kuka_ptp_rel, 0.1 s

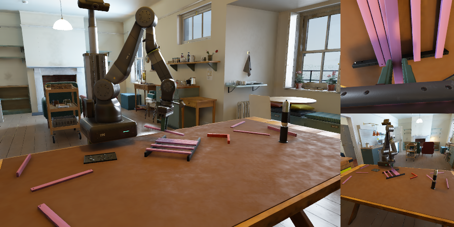R joints -53 40 114 2 35 13, 305 221 108, -9 -10 -99, 62 -79 2, 19. Torso joints 490. Base. Camera 1356 -373 415, -84 51 -19, 52 85 -1

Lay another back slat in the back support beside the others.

PTP_REL {A1 -2.34, A2 1.03, A3 -0.92, A4 1.12, A5 0.35, A6 0.47}
GRIP(0.0)
